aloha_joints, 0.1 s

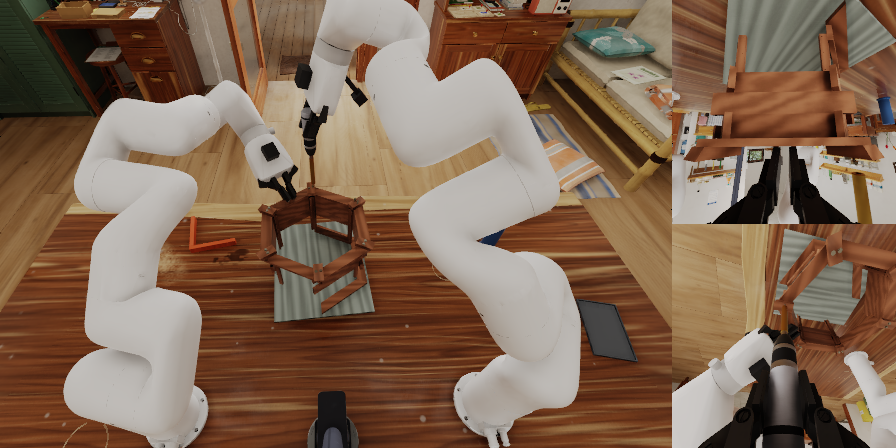R joints -119 -37 119 58 53 100 91, 561 32 384, -8 34 -94, -97 -25 -1, 29. L joints 14 47 -10 64 43 115 40, 533 102 200, -69 -47 -54, 56 -83 1, 10. Camera -83 -3 804, 64 -2 -77, -4 -100 0
[0.247, 0.821, -0.180, 1.116, 0.754, 2.011, 0.690, 0.12, -2.081, -0.650, 2.073, 1.005, 0.930, 1.745, 1.587, 0.33]

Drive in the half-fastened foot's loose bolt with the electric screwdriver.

[0.251, 0.822, -0.184, 1.130, 0.748, 2.000, 0.684, 0.12, -2.136, -0.666, 2.088, 0.915, 0.950, 1.798, 1.618, 0.00]
